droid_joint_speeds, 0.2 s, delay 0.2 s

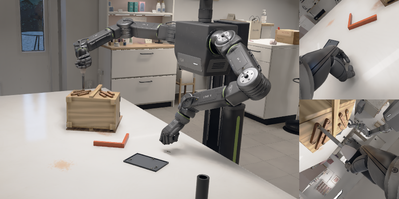R joints 98 63 -118 81 4 57 -17, 584 -250 292, 78 60 -17, -62 77 -16, 0, tips 13 38 102, 17 47 104, 5 28 97, -11 39 103, -24 40 91. L joints 46 67 -98 131 12 -56 89, 332 194 22, -14 -12 -98, -99 6 14, 3, tips 15 -28 91, 15 -51 91, 5 -37 62, -8 -34 55, -18 -33 50. Torso joints 739. Base. Camera 1152 1484 622, -47 -84 -26, -88 48 4

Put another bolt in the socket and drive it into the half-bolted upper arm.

[-0.03, -0.01, 0.00, -0.01, 0.01, 0.00, -0.02, 1.00, 0.000, 0.000, 0.000, 0.000, 0.000, 0.000, 0.000, 0.000, 0.000, 0.000, 0.000, 0.000, 0.000, 0.000, 0.000, -0.15, 0.05, 0.00, -0.04, -0.43, -0.21, 0.80, 0.96, 0.000, 0.000, 0.000, 0.000, 0.000, 0.000, 0.000, 0.000, 0.000, 0.000, 0.000, 0.000, 0.000, 0.000, 0.000, 0.009, 0.000, 0.000, 0.00]
